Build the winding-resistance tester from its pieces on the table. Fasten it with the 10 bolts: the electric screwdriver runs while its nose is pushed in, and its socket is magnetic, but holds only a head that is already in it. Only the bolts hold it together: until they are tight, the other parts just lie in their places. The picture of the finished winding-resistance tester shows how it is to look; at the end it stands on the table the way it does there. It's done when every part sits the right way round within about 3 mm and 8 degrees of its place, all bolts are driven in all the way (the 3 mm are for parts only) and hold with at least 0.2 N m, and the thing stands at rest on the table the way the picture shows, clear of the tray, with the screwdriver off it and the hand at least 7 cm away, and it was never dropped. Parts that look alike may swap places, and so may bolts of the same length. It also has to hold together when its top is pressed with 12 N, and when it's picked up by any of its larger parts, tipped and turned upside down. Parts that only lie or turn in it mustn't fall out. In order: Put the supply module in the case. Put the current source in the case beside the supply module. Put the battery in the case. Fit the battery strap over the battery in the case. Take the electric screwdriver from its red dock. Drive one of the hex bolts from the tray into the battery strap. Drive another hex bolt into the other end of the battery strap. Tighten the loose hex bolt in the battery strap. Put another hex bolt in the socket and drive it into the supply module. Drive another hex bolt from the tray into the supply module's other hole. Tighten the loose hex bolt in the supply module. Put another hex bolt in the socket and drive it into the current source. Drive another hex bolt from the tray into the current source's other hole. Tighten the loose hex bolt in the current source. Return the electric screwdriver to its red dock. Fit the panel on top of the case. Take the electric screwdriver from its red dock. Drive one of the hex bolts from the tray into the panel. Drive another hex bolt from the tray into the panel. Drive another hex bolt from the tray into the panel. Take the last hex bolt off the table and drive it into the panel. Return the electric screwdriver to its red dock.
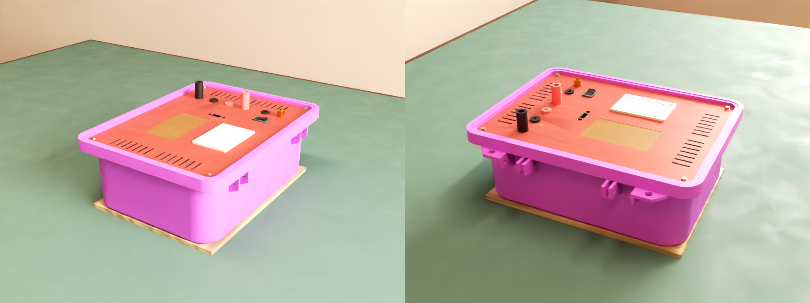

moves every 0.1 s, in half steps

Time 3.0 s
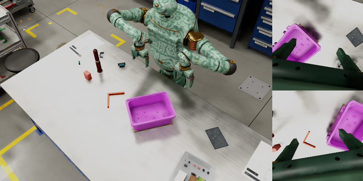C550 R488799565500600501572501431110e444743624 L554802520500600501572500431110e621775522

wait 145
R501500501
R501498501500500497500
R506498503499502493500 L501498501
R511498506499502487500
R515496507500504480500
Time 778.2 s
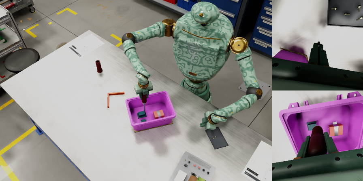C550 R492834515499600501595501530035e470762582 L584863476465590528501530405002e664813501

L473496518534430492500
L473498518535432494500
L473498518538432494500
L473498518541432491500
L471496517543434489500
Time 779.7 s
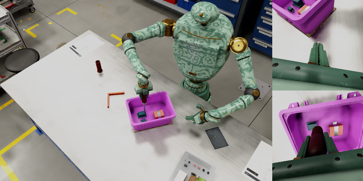C550 R492834515499600501595501530035e470762582 L562860490432562538565528571002e662817503

L479496515550458488500
L483496511541466491500
L487496507527478493500
L493496504516488496500
L496498501507494499500
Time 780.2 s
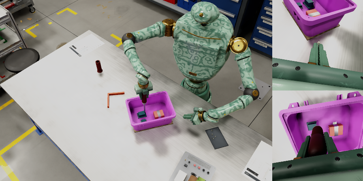C550 R492834515499600501595501530035e470762582 L558860493427556539547501588002e661817504

hold
hold
hold
hold
hold
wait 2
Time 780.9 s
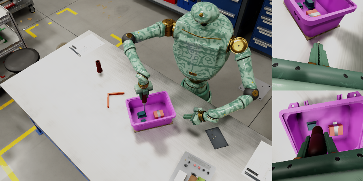C550 R492834515499600501595501530035e470762582 L558860493427556538547501588002e661818504

hold
hold
hold
hold
hold
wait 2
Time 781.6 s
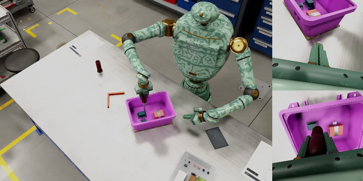C550 R492834515499600501595501530035e470762582 L558860493427556538547501588002e661818504

hold
hold
hold
hold
hold
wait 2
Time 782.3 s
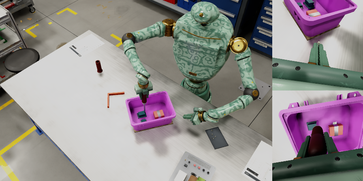C550 R492834515499600501595501530035e470762582 L558860493427556538547501588002e661818504

hold
hold
hold
R501504501
hold
